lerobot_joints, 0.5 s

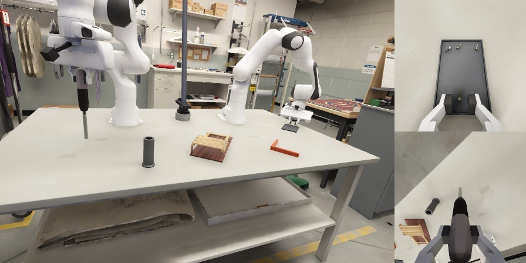R joints -23 0 7 122 0 58 -159, 577 -508 308, 0 0 -100, -61 -79 0, 27. L joints -52 34 -28 128 51 70 8, 209 742 32, 45 -56 -70, -78 -62 0, 22. Camera 1292 -425 406, -87 36 -33, 35 93 10
{"right_j1.pos": -23.2, "right_j2.pos": 0.2, "right_j3.pos": 7.2, "right_j4.pos": 122.0, "right_j5.pos": -0.1, "right_j6.pos": 57.9, "right_j7.pos": -158.9, "right_grip.pos": 34, "left_j1.pos": -52.3, "left_j2.pos": 34.0, "left_j3.pos": -27.9, "left_j4.pos": 127.9, "left_j5.pos": 50.8, "left_j6.pos": 70.2, "left_j7.pos": 8.4, "left_grip.pos": 27}

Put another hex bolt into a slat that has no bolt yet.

{"right_j1.pos": -23.2, "right_j2.pos": 0.1, "right_j3.pos": 7.2, "right_j4.pos": 121.9, "right_j5.pos": 0.0, "right_j6.pos": 58.1, "right_j7.pos": -158.9, "right_grip.pos": 0, "left_j1.pos": -52.3, "left_j2.pos": 35.5, "left_j3.pos": -27.4, "left_j4.pos": 126.5, "left_j5.pos": 49.9, "left_j6.pos": 70.5, "left_j7.pos": 7.3, "left_grip.pos": 14}
